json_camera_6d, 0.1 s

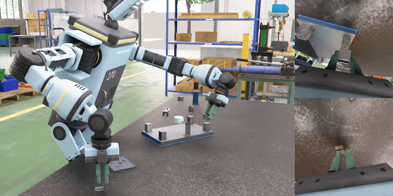R -152 276 1123, 0 97 22, 99 -4 16, 14. L 304 91 1660, -50 86 -9, 50 20 -84, 31. Base. Camera 558, 0 -97 -22
{"right": {"position": [-0.152, 0.276, 1.123], "rotation": [-0.164, -0.220, 0.962, 0.986, -0.037, 0.160], "gripper": 0.014}, "left": {"position": [0.304, 0.091, 1.660], "rotation": [0.704, 0.467, 0.535, 0.503, 0.203, -0.840], "gripper": 0.031}, "base": [0.000, 0.000, 0.000]}

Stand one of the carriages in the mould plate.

{"right": {"position": [-0.152, 0.276, 1.123], "rotation": [-0.164, -0.220, 0.962, 0.986, -0.038, 0.160], "gripper": 0.014}, "left": {"position": [0.304, 0.101, 1.662], "rotation": [0.707, 0.470, 0.528, 0.498, 0.199, -0.844], "gripper": 0.021}, "base": [0.000, 0.000, 0.000]}
